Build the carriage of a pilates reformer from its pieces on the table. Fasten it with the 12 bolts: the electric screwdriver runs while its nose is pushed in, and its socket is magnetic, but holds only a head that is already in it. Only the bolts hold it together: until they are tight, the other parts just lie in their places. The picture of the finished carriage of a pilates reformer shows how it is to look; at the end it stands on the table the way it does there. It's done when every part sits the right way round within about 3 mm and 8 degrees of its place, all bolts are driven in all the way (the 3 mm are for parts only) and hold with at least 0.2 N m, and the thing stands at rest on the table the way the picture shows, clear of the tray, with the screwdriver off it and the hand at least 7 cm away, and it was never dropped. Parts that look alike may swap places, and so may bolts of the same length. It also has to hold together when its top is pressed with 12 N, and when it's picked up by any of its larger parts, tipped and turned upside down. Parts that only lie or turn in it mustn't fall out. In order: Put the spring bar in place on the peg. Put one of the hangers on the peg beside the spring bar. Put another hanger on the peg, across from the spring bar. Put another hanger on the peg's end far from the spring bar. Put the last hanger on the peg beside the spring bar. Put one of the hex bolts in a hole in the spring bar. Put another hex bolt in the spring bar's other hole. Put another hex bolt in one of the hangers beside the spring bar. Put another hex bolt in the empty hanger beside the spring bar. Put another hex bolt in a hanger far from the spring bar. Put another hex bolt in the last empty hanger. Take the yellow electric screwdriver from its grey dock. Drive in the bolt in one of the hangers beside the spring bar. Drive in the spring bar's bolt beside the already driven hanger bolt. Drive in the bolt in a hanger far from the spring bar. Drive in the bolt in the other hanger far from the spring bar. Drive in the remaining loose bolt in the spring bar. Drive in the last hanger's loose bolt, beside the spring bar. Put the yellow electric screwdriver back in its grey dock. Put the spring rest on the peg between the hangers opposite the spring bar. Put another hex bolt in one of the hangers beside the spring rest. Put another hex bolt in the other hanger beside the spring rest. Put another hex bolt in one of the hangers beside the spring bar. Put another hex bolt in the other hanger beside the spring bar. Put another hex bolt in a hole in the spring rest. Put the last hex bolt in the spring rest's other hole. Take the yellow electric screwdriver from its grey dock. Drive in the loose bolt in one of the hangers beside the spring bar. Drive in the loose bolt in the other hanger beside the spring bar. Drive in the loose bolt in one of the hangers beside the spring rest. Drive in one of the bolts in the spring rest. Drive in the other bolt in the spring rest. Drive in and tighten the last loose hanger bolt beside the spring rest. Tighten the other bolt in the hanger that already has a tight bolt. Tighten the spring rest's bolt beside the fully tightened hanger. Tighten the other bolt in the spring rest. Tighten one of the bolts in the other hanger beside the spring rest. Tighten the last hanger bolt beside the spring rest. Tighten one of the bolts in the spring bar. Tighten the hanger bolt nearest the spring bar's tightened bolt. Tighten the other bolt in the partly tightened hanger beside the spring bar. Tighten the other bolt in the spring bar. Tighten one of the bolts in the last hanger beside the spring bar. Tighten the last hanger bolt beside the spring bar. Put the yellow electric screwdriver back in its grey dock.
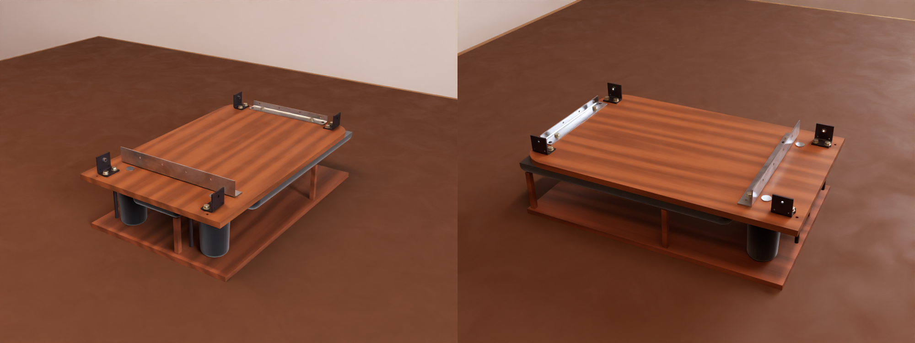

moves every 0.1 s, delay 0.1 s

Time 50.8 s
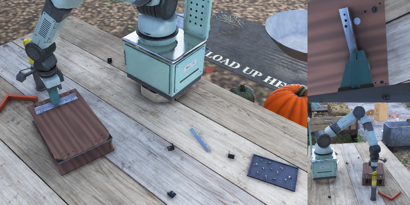C541 R409699477499600500445500584000e458575465

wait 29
R500500500500500500514
R500500500500500500509
hold
hold
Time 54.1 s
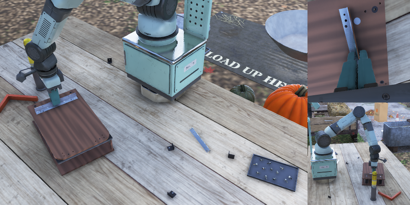C541 R409699477499600500445500584014e458575465

hold
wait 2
R500498500
R500494500
R501487502500499500500
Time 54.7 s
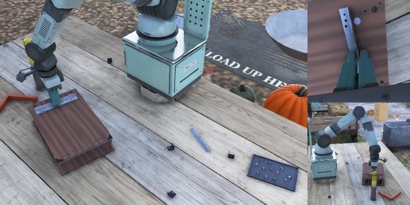C541 R409699477500600500445500584009e458575465

R502479505500498500500
R505472513500495500500
R508467522500492500500
R512469532500490499500
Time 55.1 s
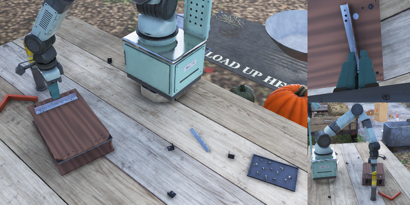C541 R410691479499600499442500582009e462569468

R515472540500488499540
R518481544500488500540
R519489547500488500540
R520494549501487500540
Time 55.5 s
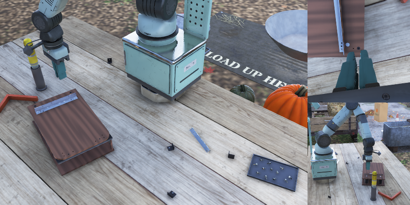C541 R416680494500600499430501572017e465557479

R520495549501487500540
R520496551501488500535
R520498550500488499500
R520500549500488499500
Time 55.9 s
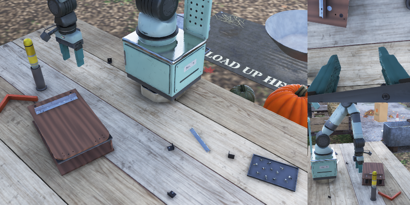C541 R424677514499600499419500558074e463549494

R520501550500487500500
R520502550501487500500
R520502550501488500500
R521504551501488500500
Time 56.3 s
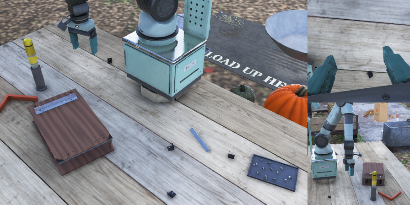C541 R432678535500600499409500542081e460546511

R521506551500487499500
R519511547500487499500
R517517543500487500500
R514525533500489500500e486514551
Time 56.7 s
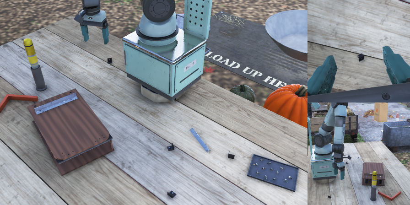C541 R440680555500600499403501526081e456546529

R510530524501490500500
R508533518501491500500
R507533515500492500500
R506533514500492500500
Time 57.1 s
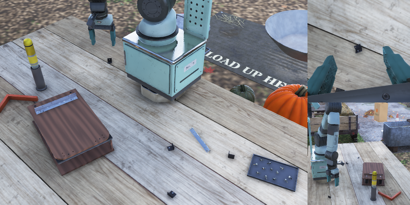C541 R445692566500600499401501511081e452553552

R504531512500492500500
R503525510500493501500
R503518507500495501500
R502510504
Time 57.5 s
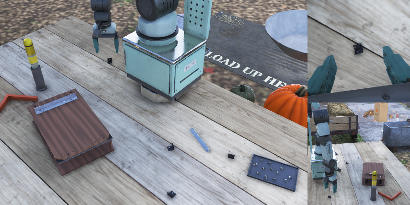C541 R447704571501600499400501500081e455564577

hold
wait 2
R500500500
hold
hold
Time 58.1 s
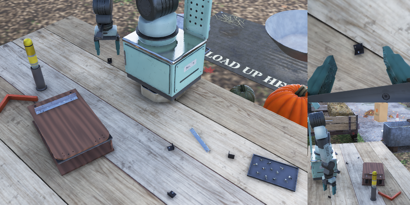C541 R447707572500600499400500498081e456567582

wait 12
R500500500500497500500
R500500501500492500500
R500500501500485500500
R500500501500475500500
R500501500500467500500
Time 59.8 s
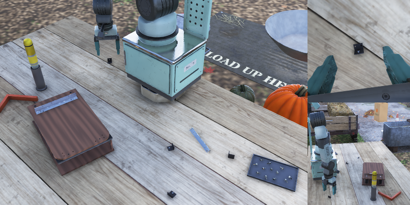C541 R447707572500600499401500488081e455567581

R500501500500463500500
R500502500500460500460
R500502501500460500460
R500502500500460499460
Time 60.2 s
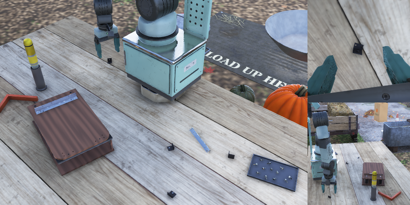C541 R447707572500600499419500441081e453567578

R500501500501460500500
R500501500501461500465
R500502500500461500500
R500502500500460500500
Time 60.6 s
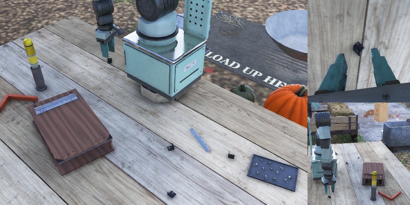C541 R447708572500600500464500407041e450567575

R500502500500461500500
R500502500500461500500
R500502500500460500500
R500502500500461500500
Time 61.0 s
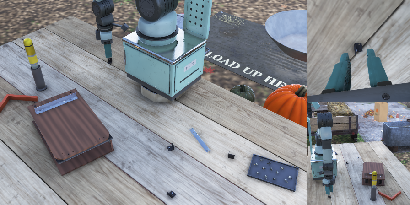C541 R447709572501600500520500402030e448568574

R499502500500460500500
R500502500501461500500
R500501500501460500500
R500501499500460500500
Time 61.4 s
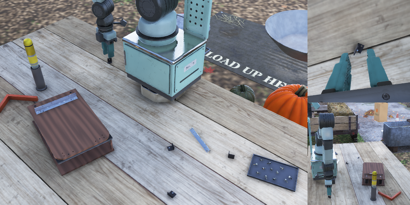C541 R447710572500600500569500428030e445569572

R499502500500460500500e496502497
R500503500500462500500
R500504501500465500500
R500508500500471500500
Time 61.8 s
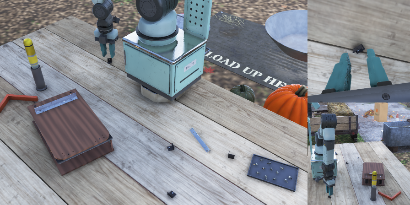C541 R447710572500600500597500476030e443570570

R500513500500481500500
R501515500500489500500
R501514500
R501512500
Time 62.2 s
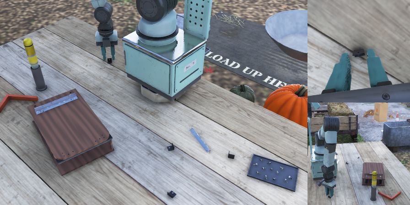C541 R448715572500600500600500507030e438575569

R500508500
R500504500
hold
hold
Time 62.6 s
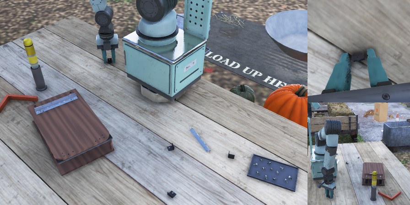C541 R448718572500600500600500508030e435579569

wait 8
R500500500500500500470
hold
hold
hold
hold
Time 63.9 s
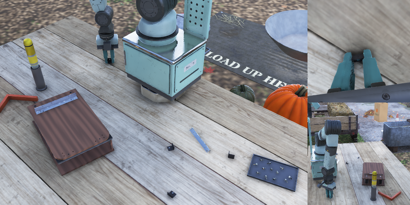C541 R448718572500600500600500508019e435579569

R499498499
R498495499
R494490495500503500500
R487485489500507500500
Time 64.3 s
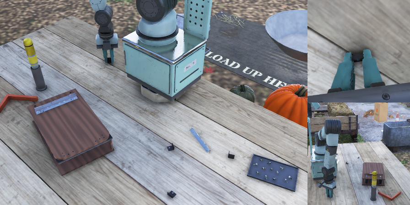C541 R447717572500600500600500508019e436578568

R479482480500511500500
R473480472500514500500
R470480465500517500500
R471481462500517500500
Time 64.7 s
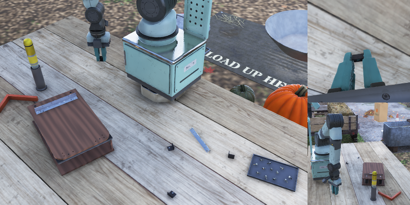C541 R438710563500600501600500491019e438570561

R472483459500518500500
R474484457499518500500
R477485456499517500500
R479486454500517500500
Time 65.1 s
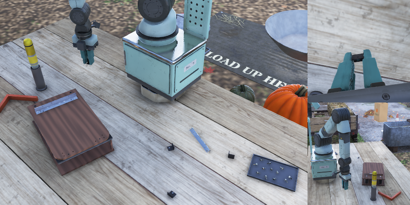C541 R427703546500600500594500466019e438563546

R482487452500518500500
R486488450500518500500
R490489450499517500500
R492490448499517500500
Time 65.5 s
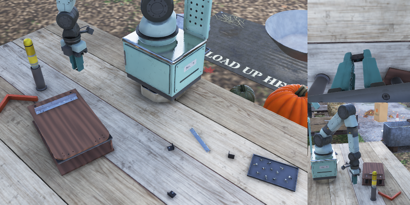C541 R421697526500600501583500444019e439559528

R496492449500518500500
R500493450500517500500
R501495453500516500500
R503497456499515500500
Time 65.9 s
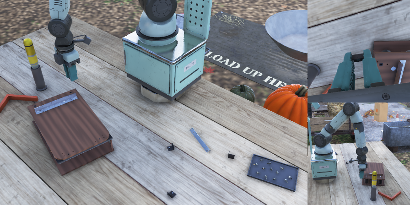C541 R419694505501600501566500425019e443557510

R503501466499511500500
R502502479500507500500
R501502490500503500500
R501501496
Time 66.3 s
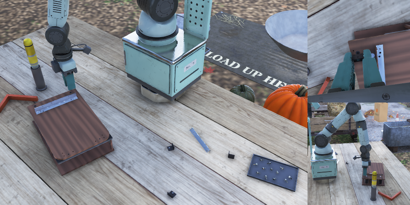C541 R420694493501600501555500416019e447558499

hold
hold
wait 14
R500504500501500498500
R500510500504499495500
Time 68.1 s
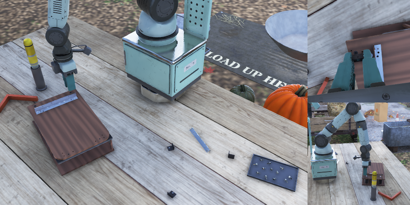C541 R421694493501600500555500416019e447558498

R500513500504499494500
R500511500503499496500
R500508501
R500505500
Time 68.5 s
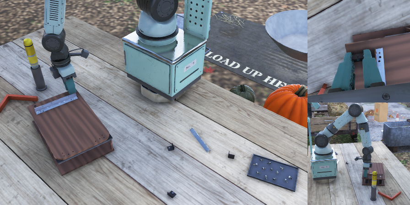C541 R421699493507600505556500417019e445563494

R500503500
hold
R500501500
hold
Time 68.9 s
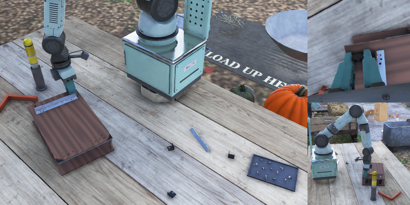C541 R421700493507600505556500417019e444564493

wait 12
R500501500500500500514
R500501500500500500508
hold
hold
hold
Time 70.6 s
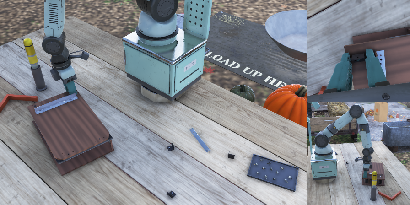C541 R421700493507600505556500417027e443565493

R500497500
R500494500
R500488498
R502483495500499500500
R506481487500496500500
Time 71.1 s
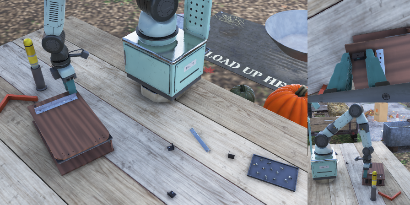C541 R421698493507600505556500417027e445563493

R511484477499492500500
R517489467499488500500
R522494461499485500540
R528498458499484500540
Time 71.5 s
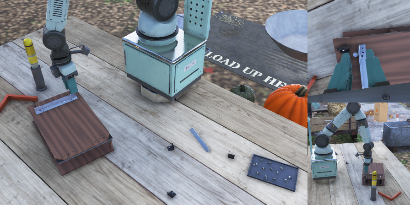C541 R425691484506600505564500423027e453558490

R532499455498483500540
R533500458498484500536
R536502459498484500500
R538503462499484500500
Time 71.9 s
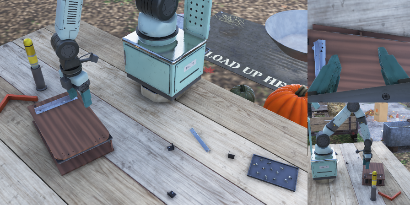C541 R437691467505600504580498440073e461557482

R541503464499483500500
R541503467499484500500
R543503471498484500500
R544504474498483500500
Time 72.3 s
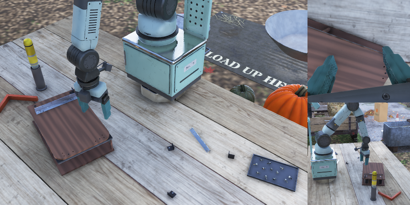C541 R453692452504600504592498460080e471558474

R546505478499483501500
R547508481499484501500
R549511483499484500500
R551514485499484500500
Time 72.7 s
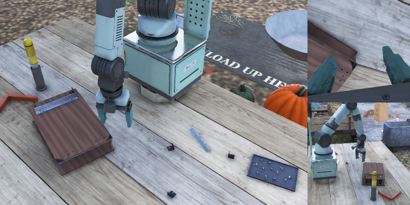C541 R472694443502600503598499482080e483559467

R550514488499484500500
R550514491499484500500
R550513494499483501500
R548513496499484501500
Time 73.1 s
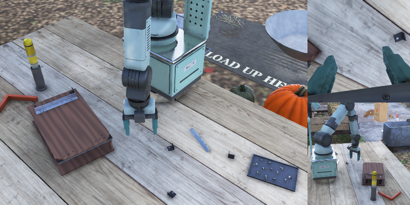C541 R492700438501600502600499505080e496563460

R547514498499485500500
R537512499499488500500
R528509500499491500500
R515504500500495500500
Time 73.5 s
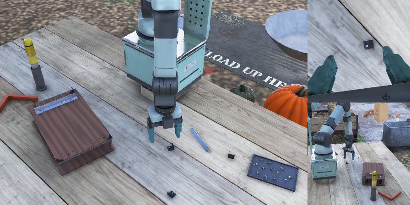C541 R511705437500600501596500526080e510567456

R506501501500498500500
hold
R499500500
hold
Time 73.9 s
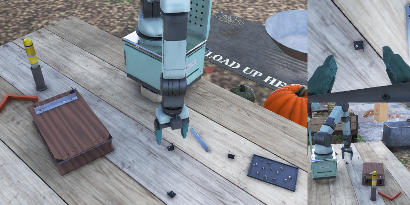C541 R515706437499600501595500531080e514568456

hold
hold
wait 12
R500500500500498500500
R501501501500493500500
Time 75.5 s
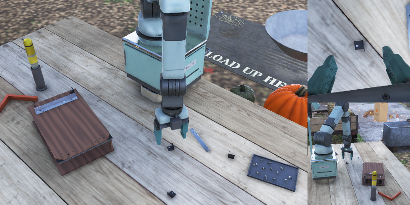C541 R514706437500600501595500531080e513568456

R502502501500485500500
R503502502500475500500
R503502502500467500500
R504502502500462500500
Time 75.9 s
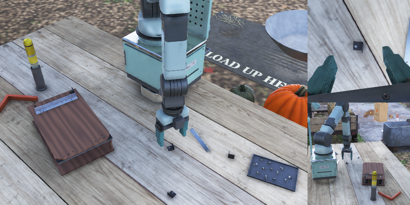C541 R515707437499600501584500555080e513569455

R505503501500460500460
R505503501500459500460
R505503501500460500460
R505503502500460500460
